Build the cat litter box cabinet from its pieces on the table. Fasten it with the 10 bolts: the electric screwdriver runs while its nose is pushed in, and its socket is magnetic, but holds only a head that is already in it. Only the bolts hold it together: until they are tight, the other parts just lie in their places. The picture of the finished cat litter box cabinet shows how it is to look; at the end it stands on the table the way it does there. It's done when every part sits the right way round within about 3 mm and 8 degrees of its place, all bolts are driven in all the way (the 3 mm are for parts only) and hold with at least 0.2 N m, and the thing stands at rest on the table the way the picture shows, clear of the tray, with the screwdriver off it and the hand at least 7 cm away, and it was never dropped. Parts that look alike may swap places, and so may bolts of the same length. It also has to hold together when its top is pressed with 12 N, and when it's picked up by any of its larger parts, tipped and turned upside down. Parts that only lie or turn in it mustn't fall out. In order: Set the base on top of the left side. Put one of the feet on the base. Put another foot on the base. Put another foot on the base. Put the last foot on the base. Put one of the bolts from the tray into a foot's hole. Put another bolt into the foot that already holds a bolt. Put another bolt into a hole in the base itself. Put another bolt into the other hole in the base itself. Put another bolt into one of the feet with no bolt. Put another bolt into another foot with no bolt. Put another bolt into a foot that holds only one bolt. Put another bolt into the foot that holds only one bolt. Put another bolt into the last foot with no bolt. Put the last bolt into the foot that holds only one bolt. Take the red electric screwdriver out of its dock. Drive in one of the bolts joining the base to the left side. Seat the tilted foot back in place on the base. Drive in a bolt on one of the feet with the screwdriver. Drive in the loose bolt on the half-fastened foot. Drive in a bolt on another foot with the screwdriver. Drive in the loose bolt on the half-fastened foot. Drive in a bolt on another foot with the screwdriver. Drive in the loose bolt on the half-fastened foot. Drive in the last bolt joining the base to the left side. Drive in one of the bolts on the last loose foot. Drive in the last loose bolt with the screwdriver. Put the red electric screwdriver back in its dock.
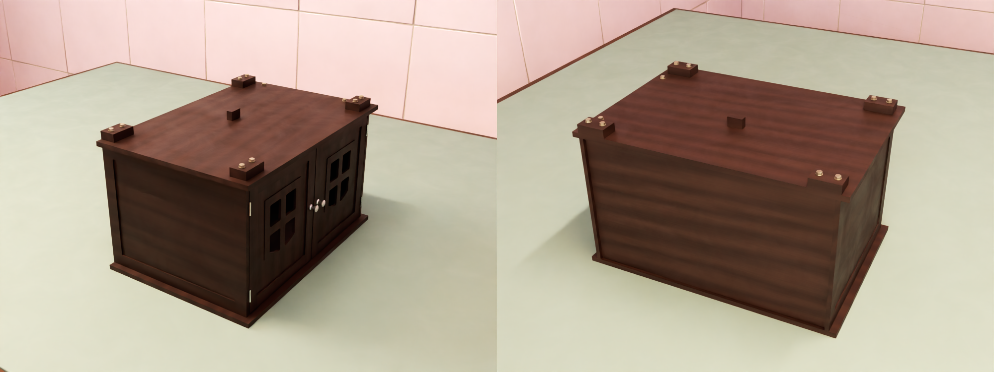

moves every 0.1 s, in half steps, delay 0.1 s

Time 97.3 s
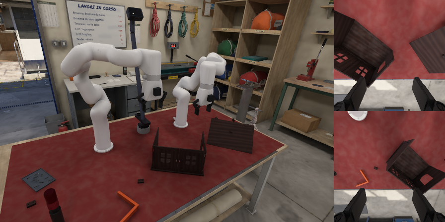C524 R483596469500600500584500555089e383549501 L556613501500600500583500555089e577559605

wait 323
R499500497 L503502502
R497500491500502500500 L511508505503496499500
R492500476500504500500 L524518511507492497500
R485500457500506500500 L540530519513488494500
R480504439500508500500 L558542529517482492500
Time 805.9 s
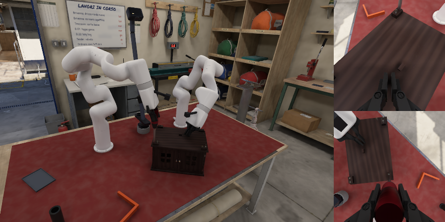C524 R487603460532595494479501402036e377552519 L534640483451580467445501583007e572556601

hold
hold
hold
hold
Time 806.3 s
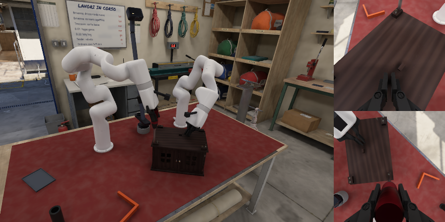C524 R487603460532595494479501402036e377552520 L534640483451580467445501583007e572556601

hold
hold
R500512500
hold
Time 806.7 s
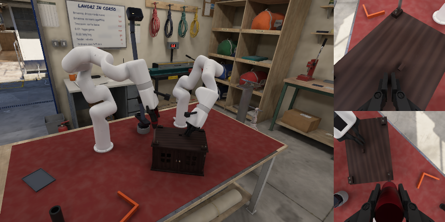C524 R487603460532595494479501402036e377552519 L534640483451580467445501583007e572556601

hold
R497510501
hold
hold
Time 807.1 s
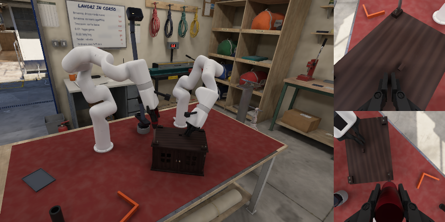C524 R487603460532595494480500402036e377552519 L534640483451580467445501583007e572556601

hold
hold
hold
R498512499
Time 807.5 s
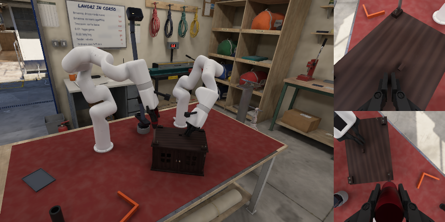C524 R487603460532595494479500402036e377552520 L534640483451580467445501583007e572556601

hold
hold
hold
hold
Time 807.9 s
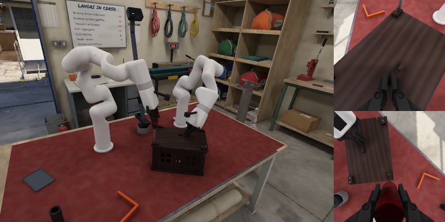C524 R487604460532595494479501402036e377552519 L534640483451580467445501583007e572556601

Re512500515
hold
hold
hold
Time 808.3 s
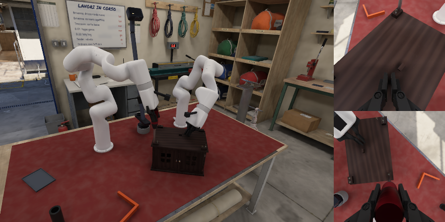C524 R487604460532595494479501402036e378552521 L534640483451580467445501583007e572556601

hold
hold
hold
hold
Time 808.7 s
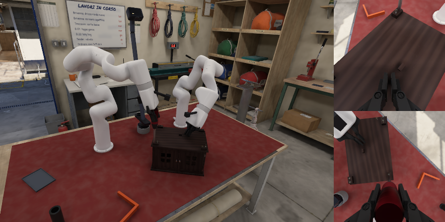C524 R487604460532595494479501402036e378552521 L534640483451580467445501583007e572556601

R497506501
R497492501
R498476499
R498466499
R503456499
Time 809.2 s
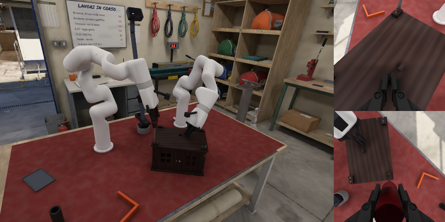C524 R487600460531595494479500402036e378551521 L534640483451580467445501583007e572556601

R514476500
R519500500
hold
hold
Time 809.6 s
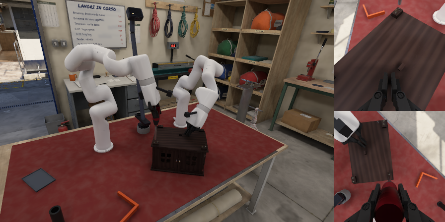C524 R489598460530595494479500402036e381551520 L534640483451580467445501583007e572556601

hold
hold
hold
R501498498
hold
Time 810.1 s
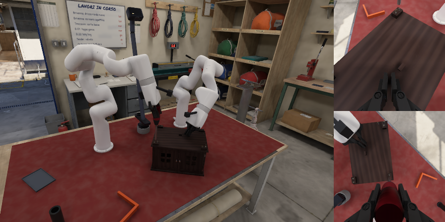C524 R489598460531595494479500402036e381551520 L534640483451580467445501583007e572556601

hold
hold
hold
hold
hold
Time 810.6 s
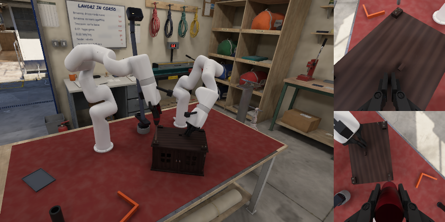C524 R490598460531595494479500402036e381551520 L534640483451580467445501583007e572556601

hold
hold
hold
hold
hold
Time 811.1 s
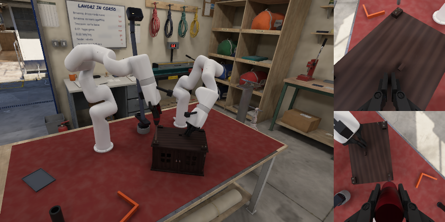C524 R490598460531595494479500402036e381551520 L534640483451580467445501583007e572556601

hold
hold
hold
hold
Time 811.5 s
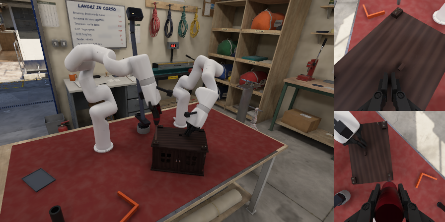C524 R490598460531595494479500402036e381551520 L534640483451580467445501583007e572556601

hold
hold
hold
hold
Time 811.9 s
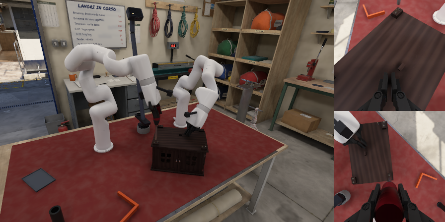C524 R490598460531595494479500402036e381551520 L534640483451580467445501583007e572556601

hold
hold
hold
hold
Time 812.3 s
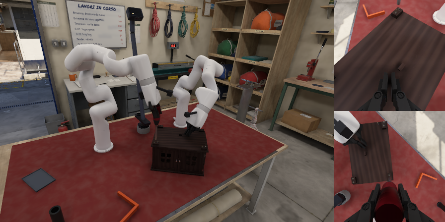C524 R490598460531595494479500402036e381551520 L534640483451580467445501583007e572556601

hold
hold
hold
hold
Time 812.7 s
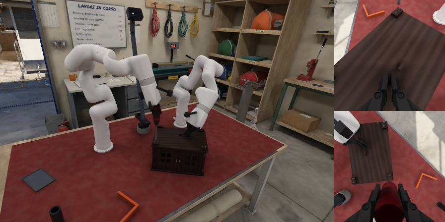C524 R490598460531595494479500402036e381551520 L534640483451580467445501583007e572556601

hold
R504502501
R509504501
R511508502
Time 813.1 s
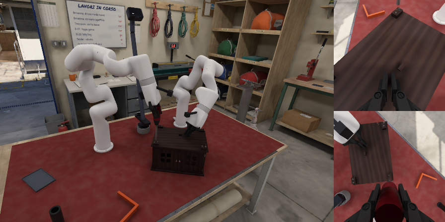C524 R490599460531595494479500402036e381550519 L534640483451580467445501583007e572556601

R511506502
R507508500
R503506499
R499502497
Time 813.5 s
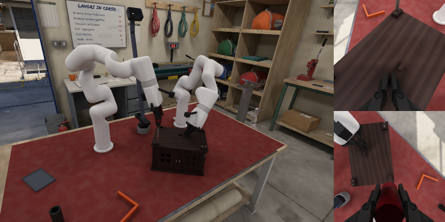C524 R492600460531595494479500402036e382550519 L534640483451580467445501583007e572556601

R499500497
hold
R501500498
hold
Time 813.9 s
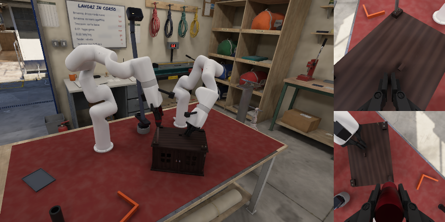C524 R492600460531595494479500402036e382550519 L534640483451580467445501583007e572556601

hold
hold
hold
hold
hold
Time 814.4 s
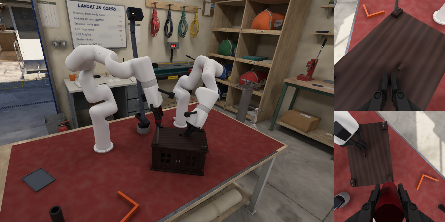C524 R492600460531595493479500402036e382550519 L534640483451580467445501583007e572556601

hold
hold
hold
hold
hold
